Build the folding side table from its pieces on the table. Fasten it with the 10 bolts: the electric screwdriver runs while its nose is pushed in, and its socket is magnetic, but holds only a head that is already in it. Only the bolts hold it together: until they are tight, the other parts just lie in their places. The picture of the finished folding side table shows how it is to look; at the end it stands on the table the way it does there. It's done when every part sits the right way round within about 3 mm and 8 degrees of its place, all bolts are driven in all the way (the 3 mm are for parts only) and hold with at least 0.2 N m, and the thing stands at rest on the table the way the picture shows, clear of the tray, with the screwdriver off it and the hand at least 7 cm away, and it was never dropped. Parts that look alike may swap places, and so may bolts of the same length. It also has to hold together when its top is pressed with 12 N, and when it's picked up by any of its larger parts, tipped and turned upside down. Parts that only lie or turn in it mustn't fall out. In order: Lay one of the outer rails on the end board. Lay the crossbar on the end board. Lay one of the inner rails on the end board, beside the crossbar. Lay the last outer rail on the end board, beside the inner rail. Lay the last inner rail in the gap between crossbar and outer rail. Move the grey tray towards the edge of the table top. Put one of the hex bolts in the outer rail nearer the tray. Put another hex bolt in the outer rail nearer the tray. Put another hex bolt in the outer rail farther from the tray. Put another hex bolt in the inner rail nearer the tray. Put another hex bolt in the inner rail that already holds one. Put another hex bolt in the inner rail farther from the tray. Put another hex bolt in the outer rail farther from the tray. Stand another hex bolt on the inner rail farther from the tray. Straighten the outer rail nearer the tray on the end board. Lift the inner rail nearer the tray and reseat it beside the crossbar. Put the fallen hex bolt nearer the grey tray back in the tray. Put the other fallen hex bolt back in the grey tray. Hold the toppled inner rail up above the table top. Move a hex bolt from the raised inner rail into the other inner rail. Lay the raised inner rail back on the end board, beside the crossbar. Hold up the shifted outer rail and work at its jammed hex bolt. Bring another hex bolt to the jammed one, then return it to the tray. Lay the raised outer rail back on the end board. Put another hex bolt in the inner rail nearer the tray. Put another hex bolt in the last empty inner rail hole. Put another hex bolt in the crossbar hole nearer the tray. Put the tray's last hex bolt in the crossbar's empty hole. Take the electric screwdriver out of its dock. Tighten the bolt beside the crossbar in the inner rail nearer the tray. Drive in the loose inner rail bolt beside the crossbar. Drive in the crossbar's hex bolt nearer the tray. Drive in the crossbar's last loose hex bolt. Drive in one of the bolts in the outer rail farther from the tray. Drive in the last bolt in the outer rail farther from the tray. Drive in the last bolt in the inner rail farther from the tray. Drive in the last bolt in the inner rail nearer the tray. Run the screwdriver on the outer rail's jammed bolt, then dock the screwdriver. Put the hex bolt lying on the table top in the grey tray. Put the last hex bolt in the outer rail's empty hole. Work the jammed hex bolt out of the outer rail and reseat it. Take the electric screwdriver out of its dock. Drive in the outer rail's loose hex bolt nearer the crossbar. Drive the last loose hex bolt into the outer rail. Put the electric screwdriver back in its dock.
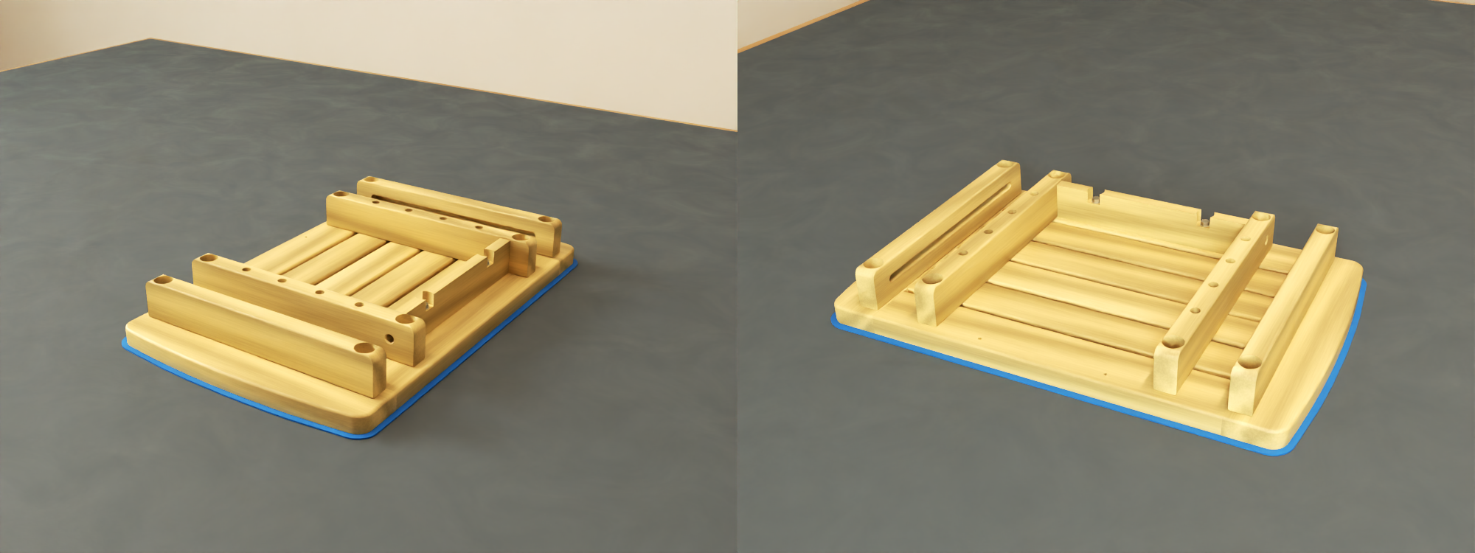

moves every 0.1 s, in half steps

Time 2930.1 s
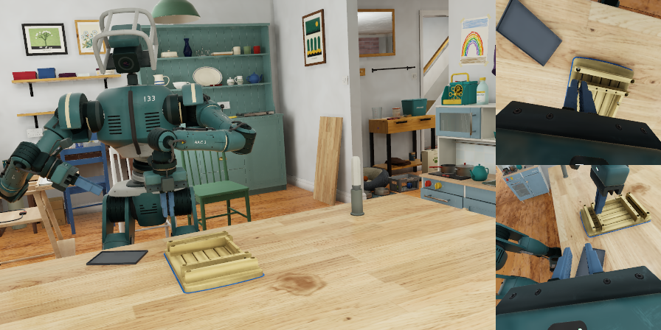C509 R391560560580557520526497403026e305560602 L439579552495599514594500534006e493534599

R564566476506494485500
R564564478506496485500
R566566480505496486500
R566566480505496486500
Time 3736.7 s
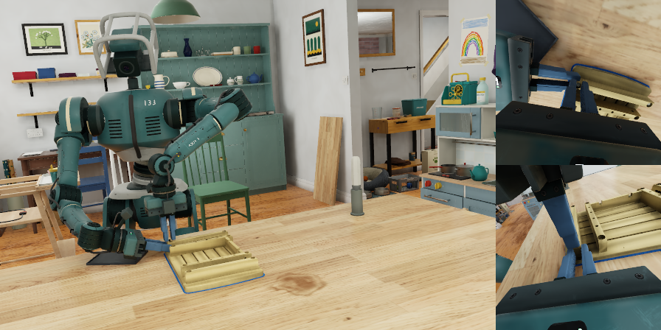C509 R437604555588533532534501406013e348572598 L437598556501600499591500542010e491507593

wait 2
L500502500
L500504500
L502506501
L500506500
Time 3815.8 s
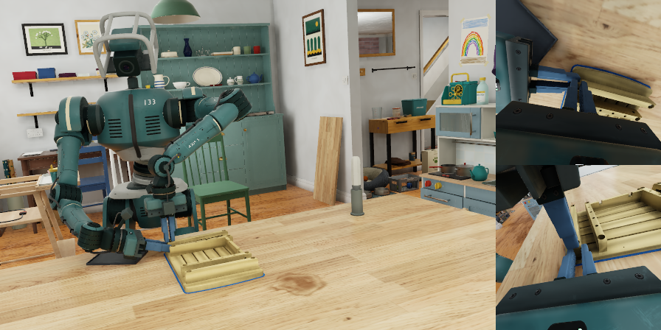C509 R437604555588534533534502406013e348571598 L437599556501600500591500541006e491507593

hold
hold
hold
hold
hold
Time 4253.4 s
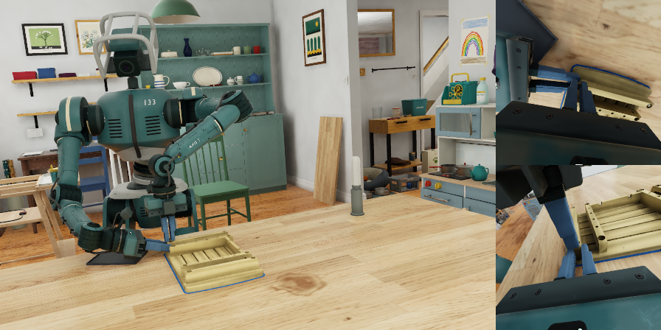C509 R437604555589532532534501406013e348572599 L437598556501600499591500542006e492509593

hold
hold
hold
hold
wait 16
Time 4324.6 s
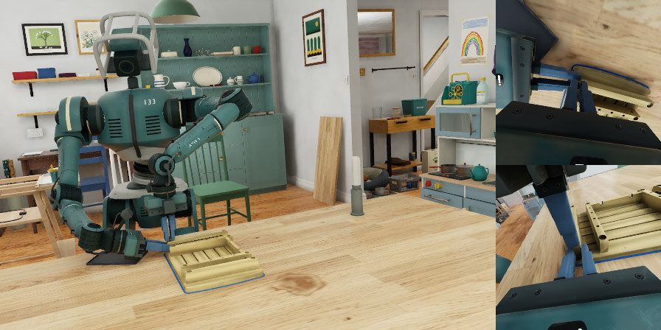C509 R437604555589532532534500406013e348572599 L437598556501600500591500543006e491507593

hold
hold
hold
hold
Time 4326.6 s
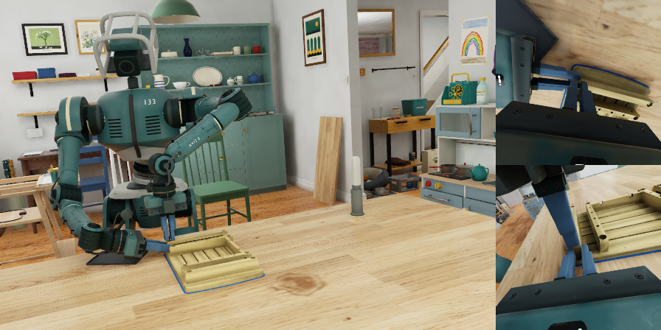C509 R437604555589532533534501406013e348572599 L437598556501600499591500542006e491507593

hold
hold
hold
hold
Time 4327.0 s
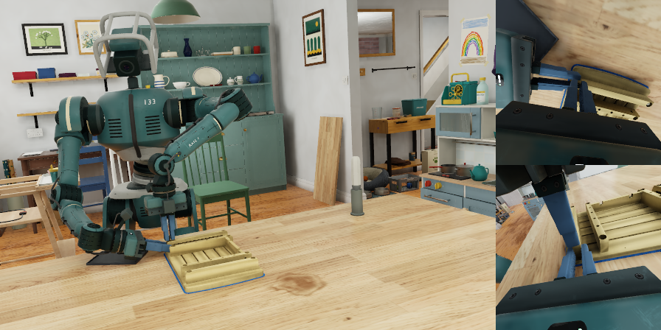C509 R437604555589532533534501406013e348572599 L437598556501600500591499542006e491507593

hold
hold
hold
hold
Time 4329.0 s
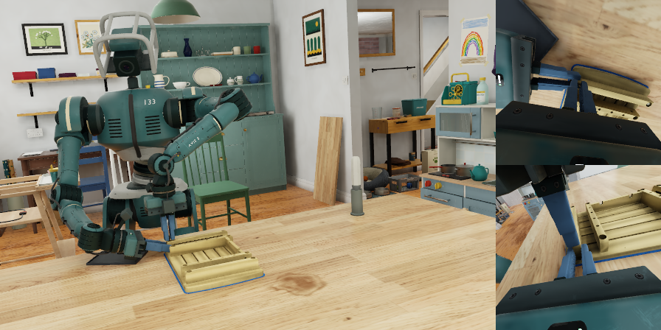C509 R437604555589532532534501406013e348572599 L437598556501600499591500542006e491507593

hold
hold
hold
hold
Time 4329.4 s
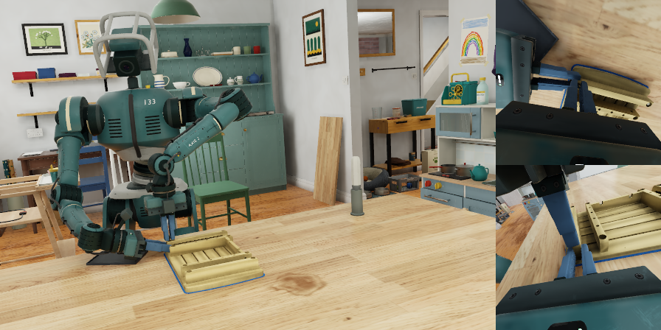C509 R437604555589532532534501406013e348572599 L437598556501600499591500542006e491507593

hold
hold
hold
hold
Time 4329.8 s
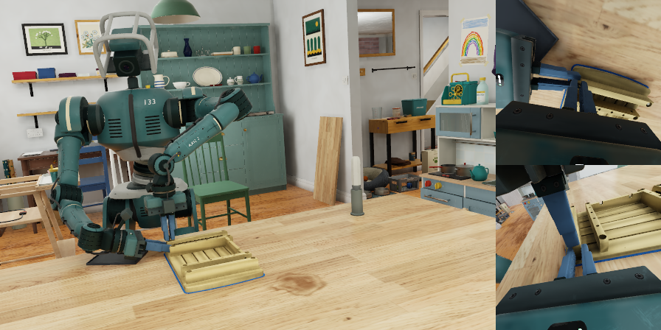C509 R437604555589532532534501406013e348572599 L437598556501600499591500542006e491507593

hold
hold
hold
hold
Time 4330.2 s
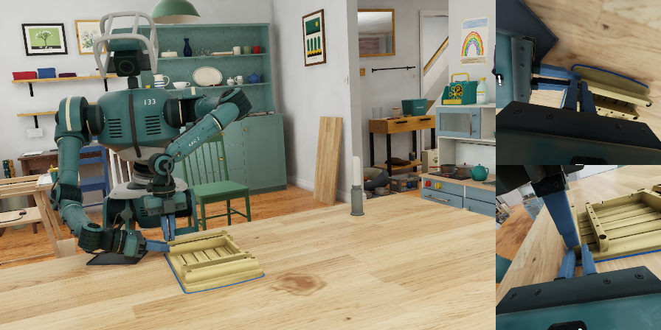C509 R437604555589532532534501406013e348572599 L437598556501600499591500542006e491507593

hold
hold
hold
hold
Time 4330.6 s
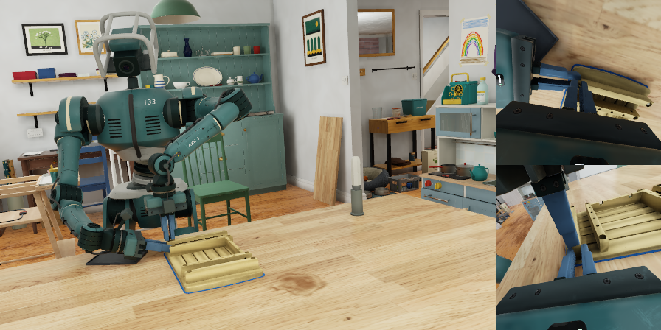C509 R437604555589532532534501406013e348572599 L437598556501600499591500543006e491507593

hold
hold
hold
hold
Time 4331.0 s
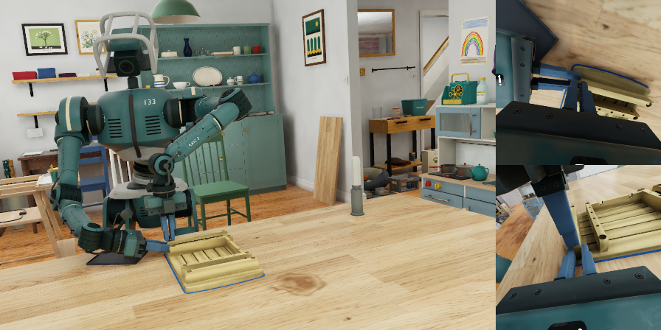C509 R437604555589532532534501406013e348572599 L437598556501600499591500542006e491507593

hold
hold
hold
hold
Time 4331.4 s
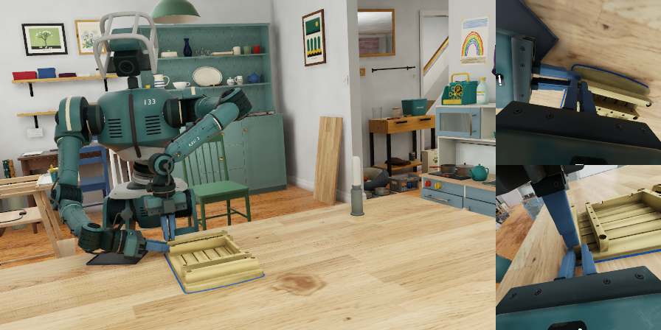C509 R437604555589532532534501406013e348572599 L437598556501600499591500542006e491507593

hold
hold
hold
hold
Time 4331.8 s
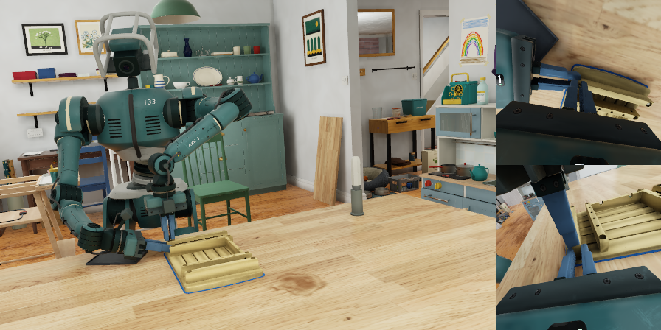C509 R437604555589533532534501406013e348572599 L437597556501600499591500542006e491507593

hold
hold
hold
hold
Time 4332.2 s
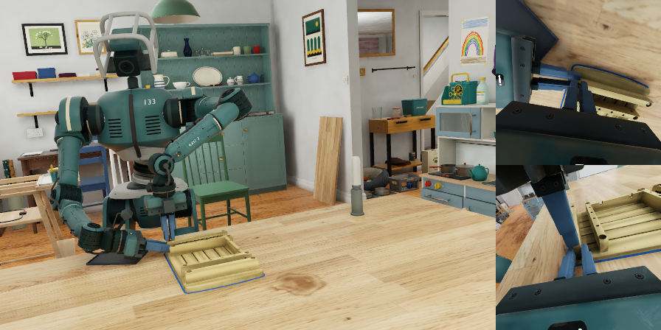C509 R437604555589533532534501406013e348572599 L437597556501600499591500542006e491507593

hold
hold
hold
hold
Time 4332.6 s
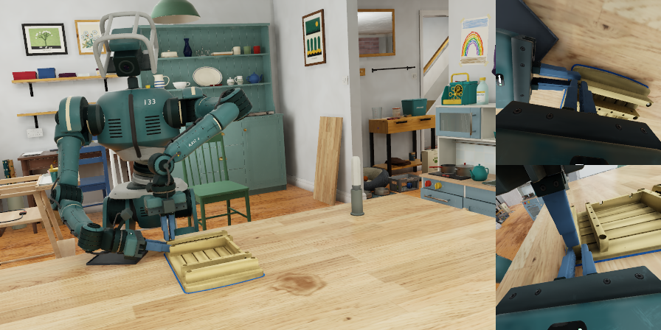C509 R437604555589533532534501406013e348572599 L437597556501600499591500542006e491507593

hold
hold
hold
hold
hold
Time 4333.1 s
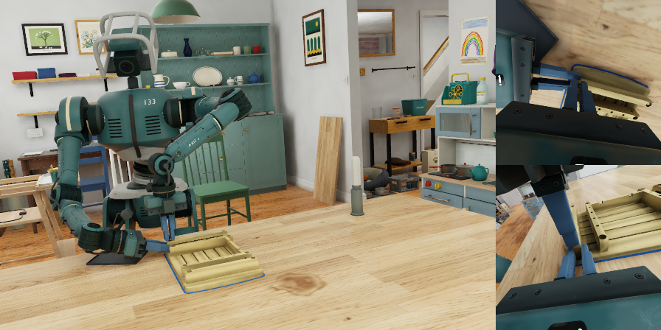C509 R437604555589533532534501406013e348572599 L437597556501600499591500542006e491507593

hold
hold
hold
hold
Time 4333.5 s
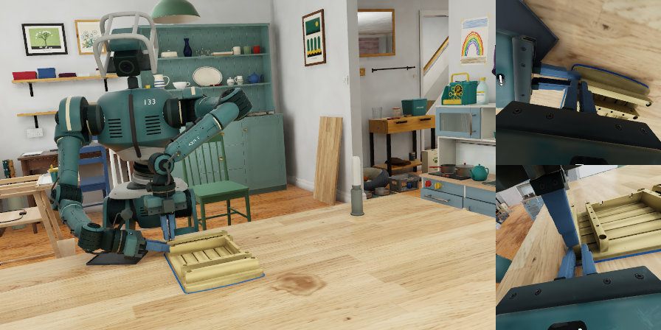C509 R437604555589533532534501406013e348572599 L437597556501600499591500542006e491507593

hold
hold
hold
hold
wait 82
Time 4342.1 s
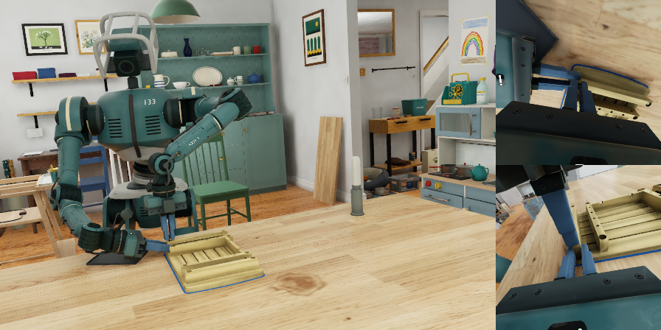C509 R437604555589533532534501406013e348572599 L437597556501600499591500542006e491507593

hold
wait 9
L500500497
L500498497
L500496497
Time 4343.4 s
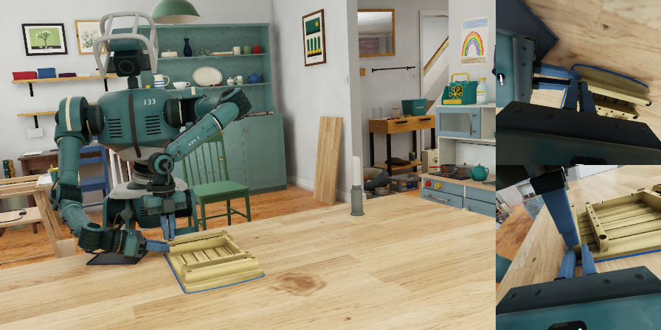C509 R437604555589533532534501406013e348572599 L437597556501600499591500542006e491507593

L500496497
L502496497
hold
hold
hold
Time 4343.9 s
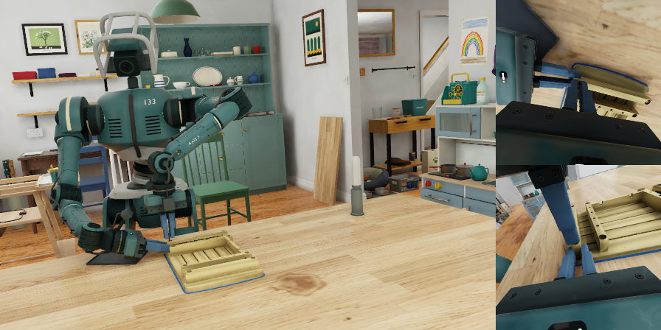C509 R437604555589533532534501406013e348572599 L437596556501600499591500542006e491506593

hold
hold
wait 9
L500498497
L500496497
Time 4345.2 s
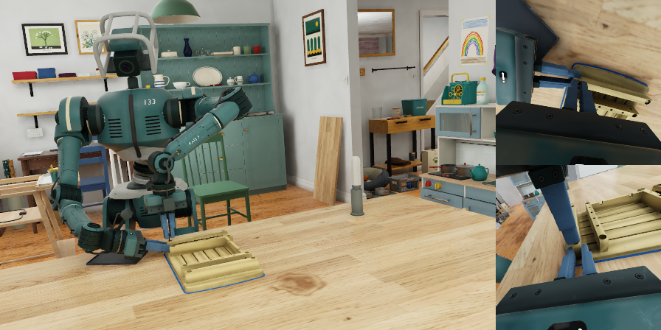C509 R437604555589533532534501406013e348572599 L437596556501600499591500542006e491506593

L502492497
L502492497
L502492497
L501492498
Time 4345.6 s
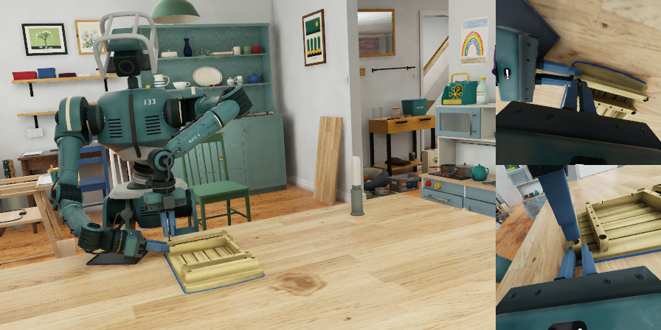C509 R437604555589533532534501406013e348572599 L437594555501600499591500542006e492505594

L501492498
L501494498
L501496498
hold
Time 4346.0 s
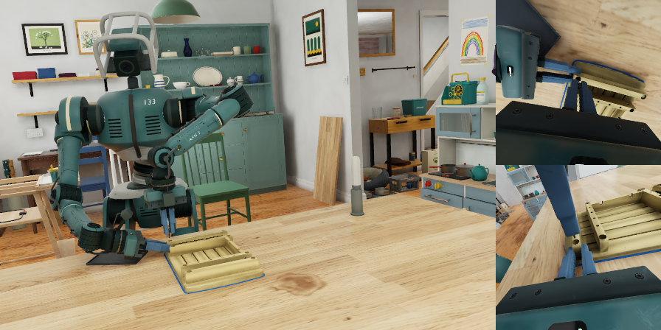C509 R437604555589533532534501406013e348572599 L438592555501600499591500542006e492505594

L500500497
hold
hold
hold
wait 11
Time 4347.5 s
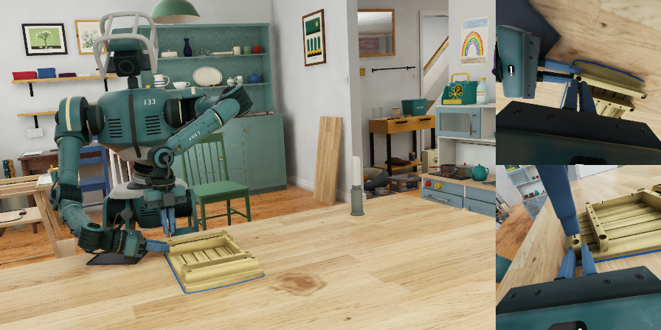C509 R437604555589533532534501406013e348572599 L438592555501600499591500542006e492505594

hold
hold
hold
hold
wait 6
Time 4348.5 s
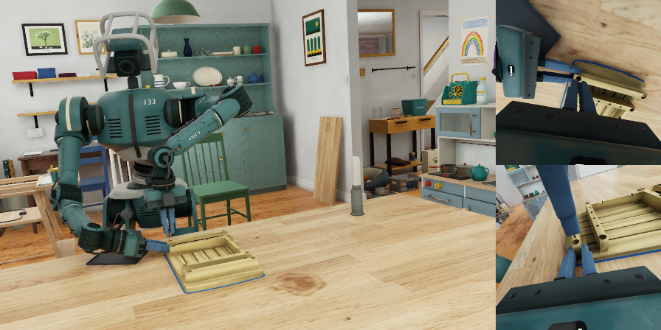C509 R437604555589533532534501406013e348572599 L438592555501600499591500542006e492505594

hold
hold
hold
hold
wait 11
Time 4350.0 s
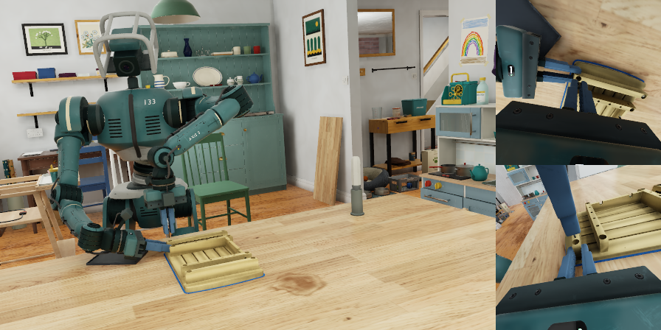C509 R437604555589533532534501406013e348572599 L438592555501600499591500542006e492505594

hold
hold
hold
hold
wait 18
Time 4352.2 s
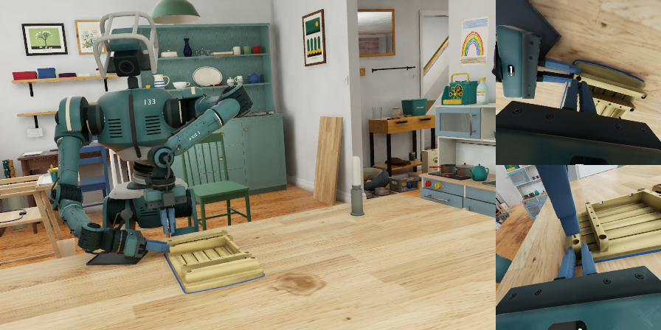C509 R437604555589533532534501406013e348572599 L438592555501600499591500542006e492505594

hold
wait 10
R497514500
R497512500
R497510500500500503500
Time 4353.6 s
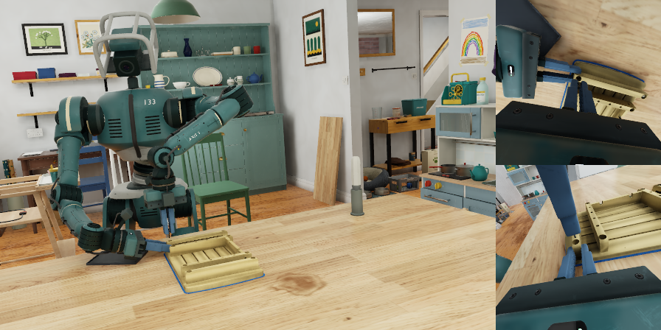C509 R437604555589533532534501406013e348572599 L438592555501600499591500542006e492505594

R497506500499500502500
R498504499 L500500500
R498502499500500500500
hold
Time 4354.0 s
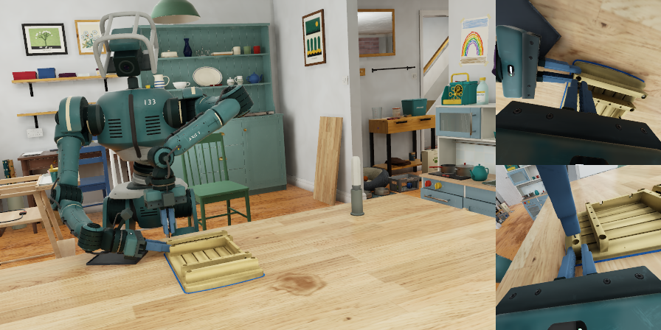C509 R437604555589533532534500406013e348572599 L438592555501600499591500542006e492505594

R498502499500500500514
R500502500500500500511
hold
R499502502
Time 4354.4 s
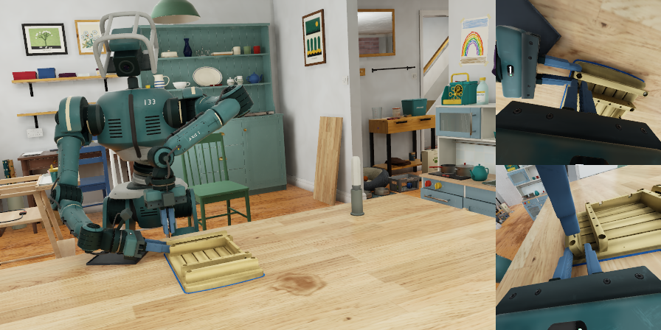C509 R437604555589532532534501406024e348572599 L438592555501600499591500542006e492505594

hold
R500500500
hold
R500498500
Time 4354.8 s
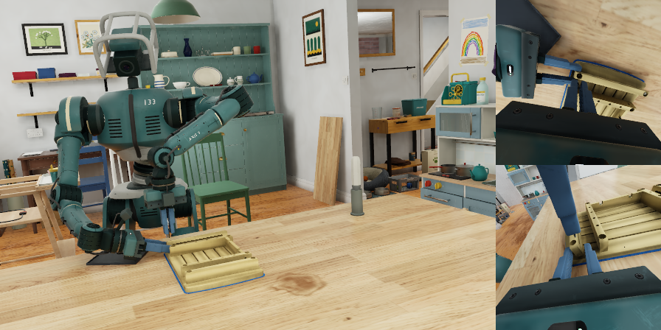C509 R437604555589532532534501406024e348572599 L438592555501600499591500542006e492505594

hold
R500498500502500501500
hold
hold
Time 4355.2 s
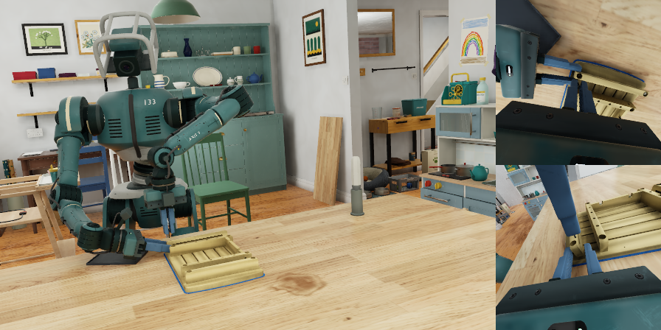C509 R436604555589533533534501406024e348572599 L438592555501600499591500542006e492505594

hold
hold
hold
hold
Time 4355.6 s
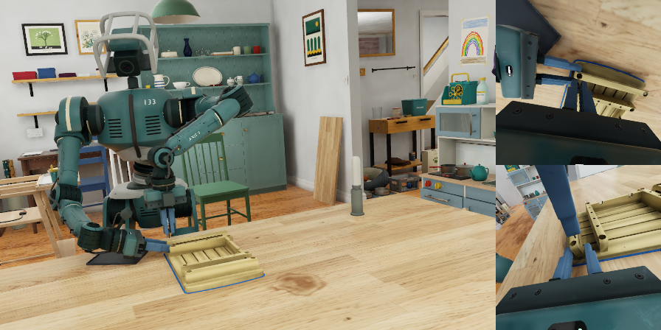C509 R436604555589533533534501406024e348572599 L438592555501600499591500542006e492505594

hold
hold
hold
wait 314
R501500498
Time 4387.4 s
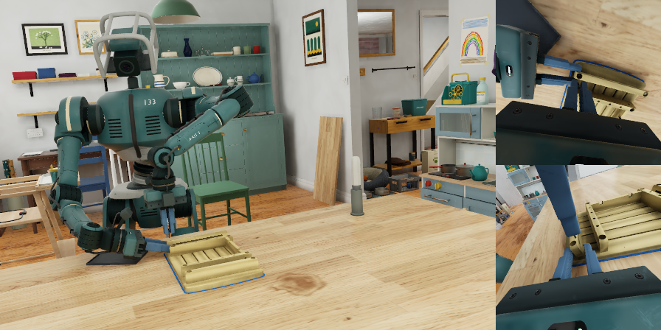C509 R436604555589533533534501406024e348572599 L438592555501600499591500542006e492505594

hold
R501498498
hold
hold
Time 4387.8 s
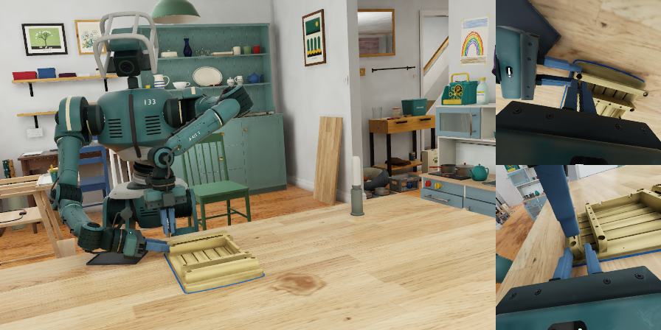C509 R437604555589533533534501406024e348572598 L438592555501600499591500542006e492505594

hold
hold
hold
hold
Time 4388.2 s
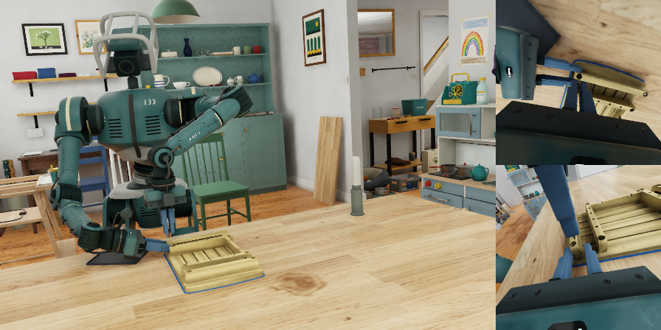C509 R437604555589533533534501406024e348572598 L438592555501600499591500542006e492505594

hold
hold
hold
hold
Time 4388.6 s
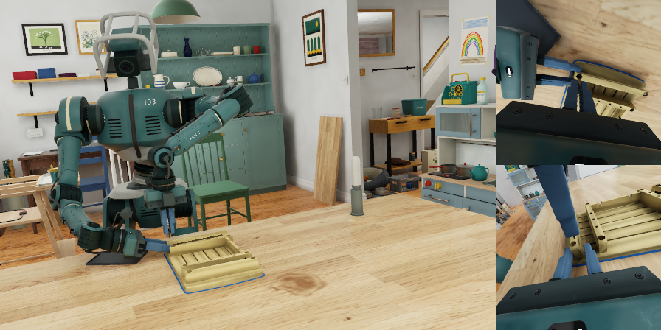C509 R437604555589533533534501406024e348572598 L438592555501600499591500542006e492505594

hold
hold
R500500500500500500497
R500500500500500500508
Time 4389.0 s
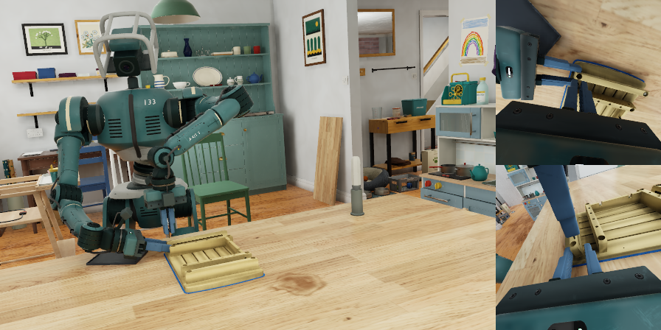C509 R437604555589533533534501406024e348572598 L438592555501600499591500542006e492505594

R500500500500500500508
hold
R500500500500500500497
hold
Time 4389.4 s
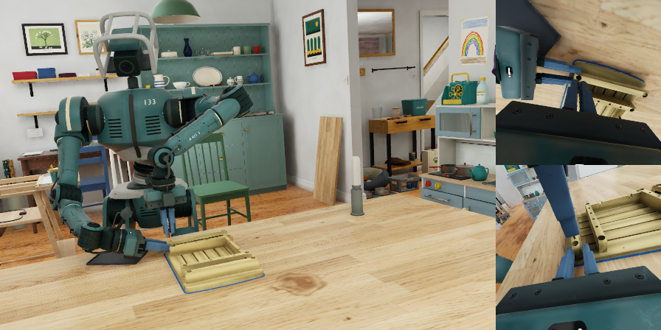C509 R437604555589533533534501406017e348572598 L438592555501600499591500542006e492505594

R500500500500500500497
hold
R500500500500500500497
hold
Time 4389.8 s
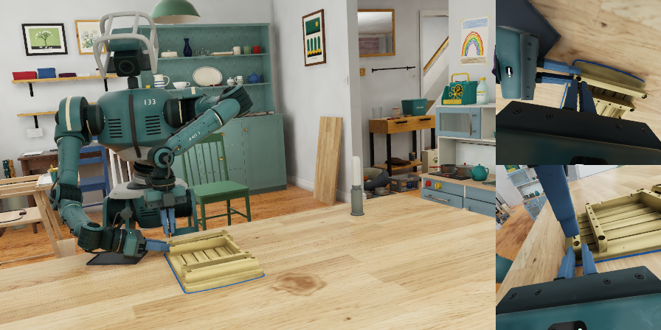C509 R437604555589533533534501406013e348572598 L438592555501600499591500542006e492505594

hold
hold
hold
hold
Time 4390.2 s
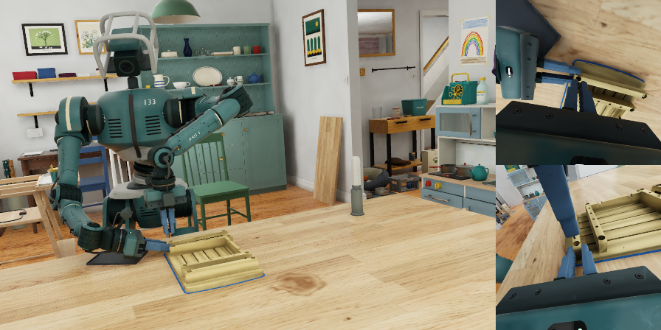C509 R437604555589533533534501406013e348572598 L438592555501600499591500542006e492505594

hold
hold
hold
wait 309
R500500500500500500493
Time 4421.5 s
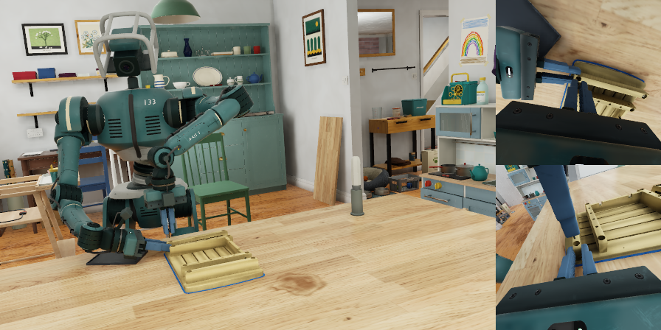C509 R437604555589533533534501406013e348572598 L438592555501600499591500542006e492505594

R500500500500500500493
R500500500500500500493
hold
hold
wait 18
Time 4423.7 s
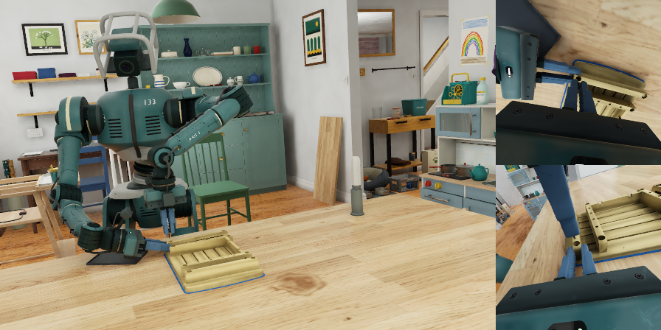C509 R437604555589533533534501406013e348572598 L438592555501600499591500542006e492505594

hold
hold
hold
hold
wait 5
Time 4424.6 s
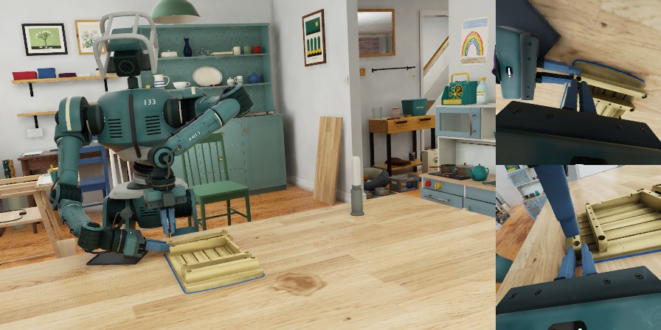C509 R437604555589533533534501406013e348572598 L438592555501600499591500542006e492505594

hold
hold
hold
hold
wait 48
